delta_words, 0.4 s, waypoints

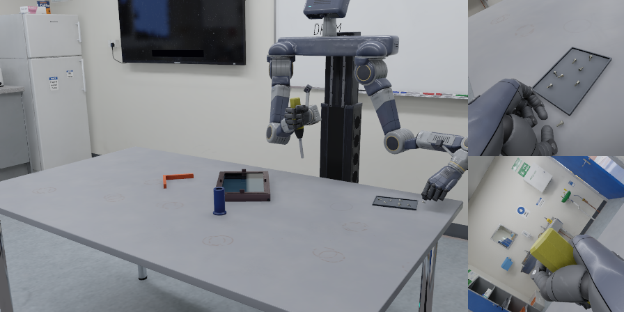R 230 264 1621, 24 -12 -96, -97 -3 -24, 0, tips 35 62 104, 20 36 71, 5 35 72, -9 29 69, -21 29 69. L 681 585 1630, -19 94 29, 81 -2 59, 2, tips 17 -35 106, 18 -59 108, 6 -43 74, -10 -40 66, -21 -39 59. Base. Camera 602, -1 24 97, 100 2 0

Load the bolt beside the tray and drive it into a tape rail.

R right 0 tipaway 0t498511493i501509480m500510482r498512478l499511475 L left 1 down 1 away 1 tipaway 0t500500500m500500500r500500500l500500500 B500500500
